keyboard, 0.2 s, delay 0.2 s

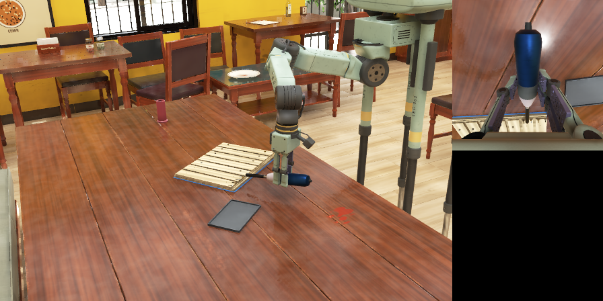R 143 629 1262, -4 100 1, -57 -1 -82, 37. Base. Camera 690, -2 39 92, 100 5 0

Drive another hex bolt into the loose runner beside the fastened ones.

> f3 w1 x17
